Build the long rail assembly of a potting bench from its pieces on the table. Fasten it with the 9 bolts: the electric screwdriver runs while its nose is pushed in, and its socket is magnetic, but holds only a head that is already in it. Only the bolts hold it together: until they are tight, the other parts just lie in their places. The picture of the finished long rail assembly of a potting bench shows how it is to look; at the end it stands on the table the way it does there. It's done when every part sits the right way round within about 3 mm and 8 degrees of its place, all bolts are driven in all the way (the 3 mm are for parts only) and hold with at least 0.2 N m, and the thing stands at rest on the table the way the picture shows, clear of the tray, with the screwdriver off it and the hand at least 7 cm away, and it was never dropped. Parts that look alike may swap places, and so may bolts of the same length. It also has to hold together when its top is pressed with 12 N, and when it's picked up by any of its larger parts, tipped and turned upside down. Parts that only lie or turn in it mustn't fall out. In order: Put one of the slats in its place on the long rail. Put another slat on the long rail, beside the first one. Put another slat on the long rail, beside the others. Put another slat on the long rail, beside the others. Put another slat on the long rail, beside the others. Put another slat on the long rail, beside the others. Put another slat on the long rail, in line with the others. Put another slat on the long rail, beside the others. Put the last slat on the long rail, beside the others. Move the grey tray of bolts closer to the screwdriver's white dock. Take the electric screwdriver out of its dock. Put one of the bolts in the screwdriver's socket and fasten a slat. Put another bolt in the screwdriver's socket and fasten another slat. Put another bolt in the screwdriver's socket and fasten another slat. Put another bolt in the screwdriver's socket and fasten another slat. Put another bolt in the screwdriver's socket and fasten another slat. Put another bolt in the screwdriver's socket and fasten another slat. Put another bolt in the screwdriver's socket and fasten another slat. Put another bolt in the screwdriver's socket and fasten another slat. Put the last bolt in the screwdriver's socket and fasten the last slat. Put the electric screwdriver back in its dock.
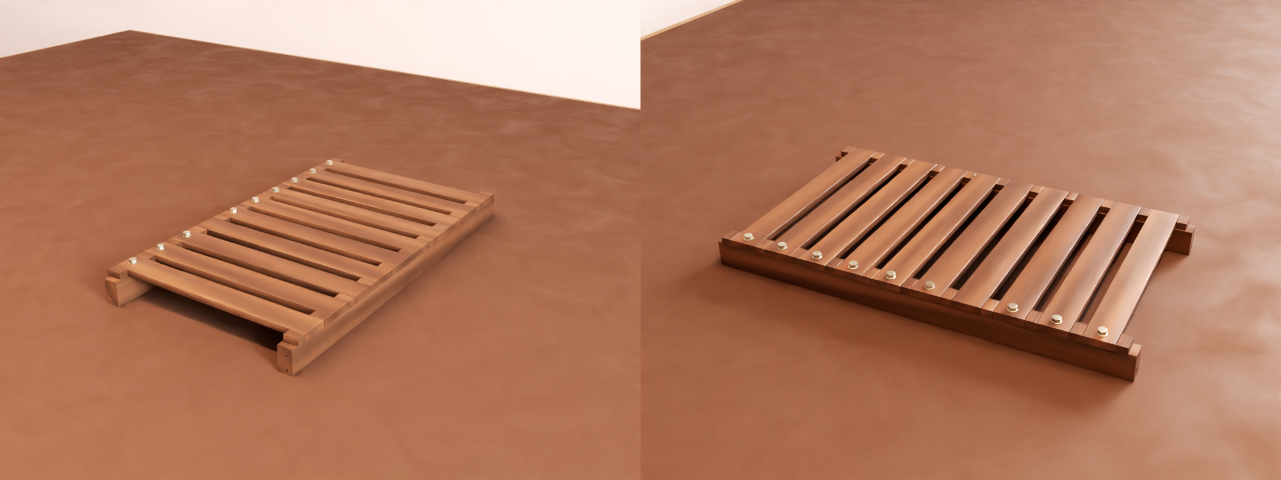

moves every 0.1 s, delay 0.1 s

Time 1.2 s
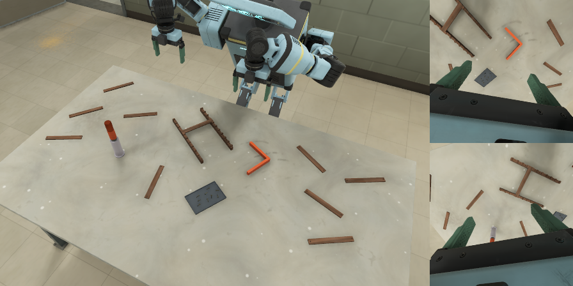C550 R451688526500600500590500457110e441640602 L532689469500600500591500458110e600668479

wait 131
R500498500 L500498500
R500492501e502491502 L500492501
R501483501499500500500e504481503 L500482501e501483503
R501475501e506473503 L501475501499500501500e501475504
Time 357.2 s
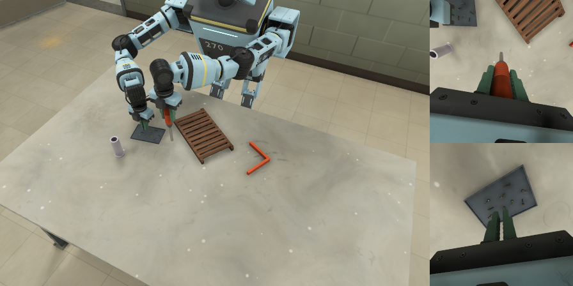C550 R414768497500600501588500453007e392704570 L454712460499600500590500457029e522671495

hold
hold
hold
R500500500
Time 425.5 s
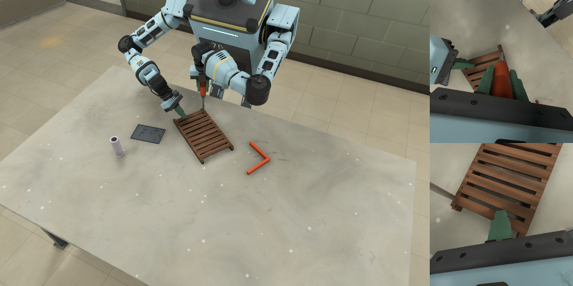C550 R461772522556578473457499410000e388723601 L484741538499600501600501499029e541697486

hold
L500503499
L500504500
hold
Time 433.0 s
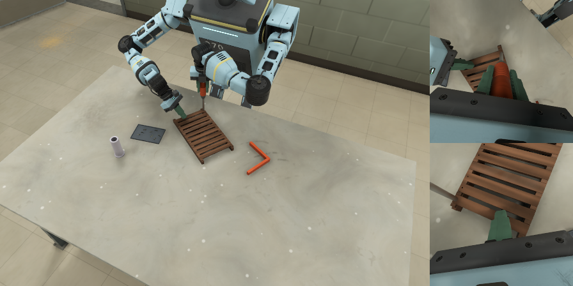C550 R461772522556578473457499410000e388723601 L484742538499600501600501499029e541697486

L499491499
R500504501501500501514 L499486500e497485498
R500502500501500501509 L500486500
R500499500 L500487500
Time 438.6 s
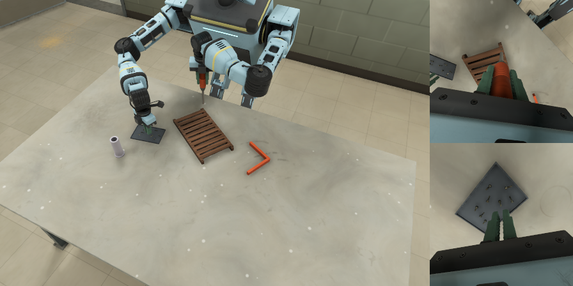C550 R419770495500600500569500427008e394706568 L484729537499600500600501499029e540684484

R501508500
R501511501500501500500
R501514502
R500514501
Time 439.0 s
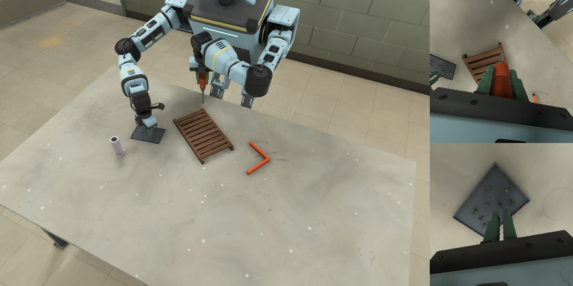C550 R420775495500600500568500427008e395707567 L484729537499600500600501499029e540684484

R500513501
R501510500
R501506500
R500504500
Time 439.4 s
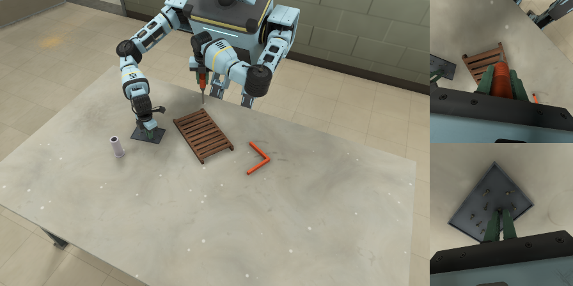C550 R420779495500600500568500427008e396709567 L484729537499600500600501499029e540684484

hold
hold
R500501500500501500492
hold
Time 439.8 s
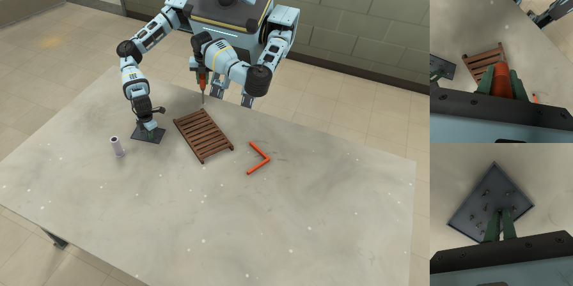C550 R420779495500600500568500426002e396709567 L484729537499600500600501499029e540684484

hold
hold
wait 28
R500500501 L500499499
R500496501 L499498494500500503500
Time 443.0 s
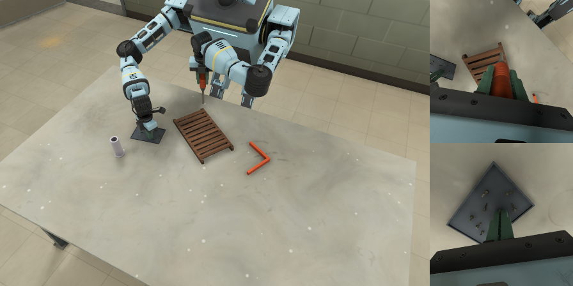C550 R420779496500600500567500426002e396709568 L484729537499600500600501499029e540684484

R501491501 L498495487500500507500
R504484499500502498500 L497492478500500512500
R508479499501505496500 L496489469500500517500
R514474500502510492500 L495486461501500521500
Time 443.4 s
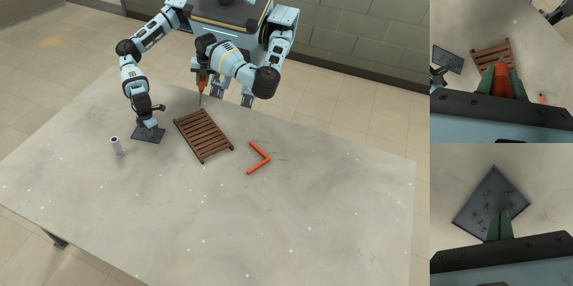C550 R421773496502600500565499424002e395708568 L483726528482598500598518499029e552685480

R520472502502515487500e496494502 L495484455501500524500
R525472503503521483500 L495483453500500525500
R529473503505524480500 L495483454500500524500e559512502
R531475503507524479500 L494485459500500522500
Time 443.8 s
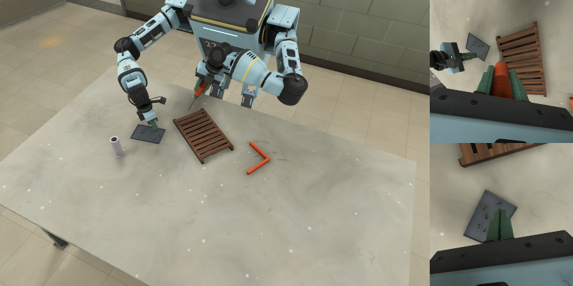C550 R432761497526597501538491408002e393707570 L481719508448586501586552499029e578690479

R530474501508523480500 L494489464500500520500
R528477501509520481500 L493495474500500515500
R523479501508517484500 L493498483500499509500
R516485501506512489500 L493501492500499504500
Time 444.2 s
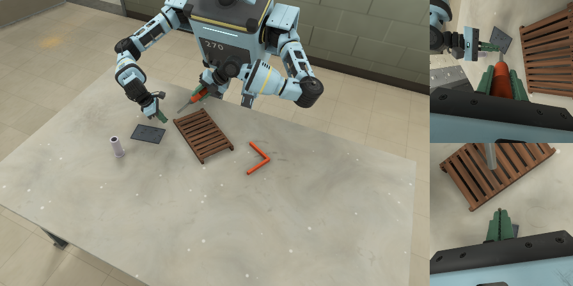C550 R444751497551586500506497400002e393709571 L478717496430572501572570499029e589696481

R510490501504507493500 L495502497500500502500
R505495500502503496500 L497502500
hold
hold
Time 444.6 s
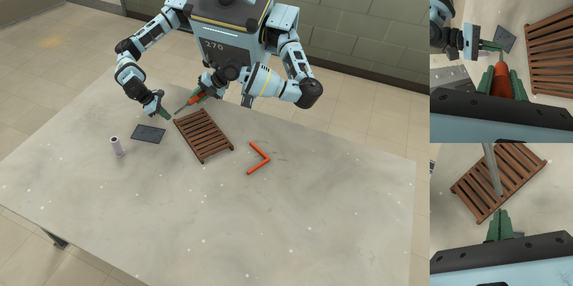C550 R447748497557582500499500400002e394709571 L476718495429571501571571499029e589697482

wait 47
L499500500
L497503501
L495506503
L492509504
